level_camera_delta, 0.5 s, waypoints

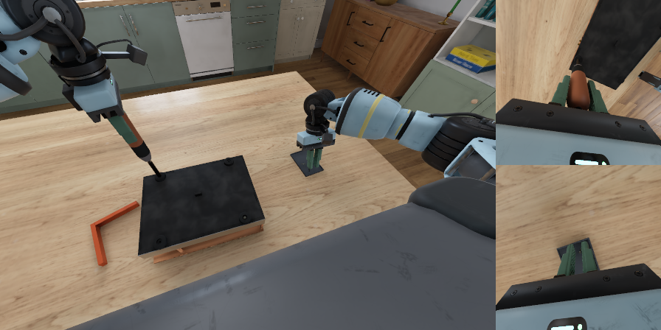R 229 502 383, 10 93 -36, -97 1 -26, 14. L -261 269 295, -1 100 1, 48 1 -88, 32. Base. Head -18 53. Camera 550, 0 80 60, 100 0 0

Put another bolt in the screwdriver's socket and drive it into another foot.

R500500500 L500506500500500500468 B500500500 E501500
